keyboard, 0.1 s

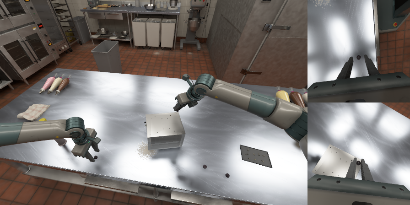R 136 544 525, -25 89 37, 90 8 42, 17. L -325 712 326, 0 100 1, -15 1 -99, 45. Camera 752, 0 69 72, 100 0 0

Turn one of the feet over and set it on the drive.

R> d1 f6 w2 l1 x8
